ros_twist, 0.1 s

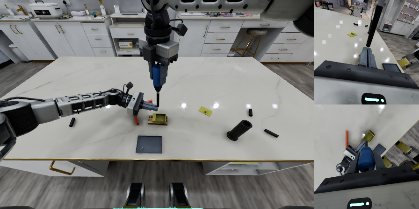R 438 -3 1021, 0 0 -100, -67 -74 0, 37. L 441 7 853, -16 -97 -19, -99 17 0, 2. Base. Head 0 48. Camera 119 0 1235, 67 0 -74, 0 -100 0

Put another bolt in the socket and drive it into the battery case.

right_twist: {linear: {x: -0.003, y: -0.001, z: -0.007}, angular: {x: -0.01, y: 0.00, z: 0.98}}
right_gripper: {position: 0.027}
left_twist: {linear: {x: 0.000, y: 0.000, z: 0.000}, angular: {x: 0.00, y: 0.00, z: 0.00}}
left_gripper: {position: 0.000}
cmd_vel: {linear: {x: 0.000, y: 0.000}, angular: {z: 0.00}}
head: {pan: 0.00, tilt: 0.00}
